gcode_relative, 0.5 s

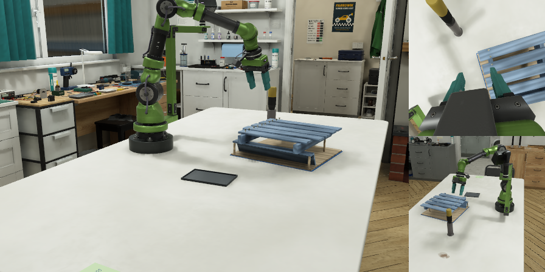R 347 256 231, 12 33 -94, 95 -30 2, 60. Camera 847 -1303 430, -42 88 -24, 90 43 0

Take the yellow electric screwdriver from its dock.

G91 G1 X-9.4 Y112.5 Z17.2 A1.6 B-1.0 C-9.6 S60.0
